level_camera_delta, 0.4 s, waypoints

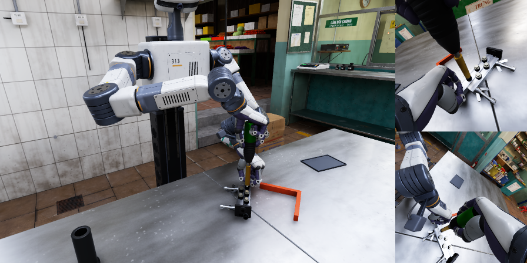R 150 287 666, 0 100 5, 93 -2 36, 28, tips 16 27 124, 24 69 125, 6 71 125, -10 43 56, -22 42 51. L 162 464 699, -17 96 -22, -76 2 65, 0, tips 18 -44 101, 20 -51 104, 7 -45 62, -10 -43 56, -21 -41 51. Camera 474, -1 35 94, 100 2 0

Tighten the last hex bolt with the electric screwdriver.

R502506499500500500485t503531487i498485496m500483493r500500500l500500500 L500517503502500501501t500498502i500504501m500500501r500500500l500500500
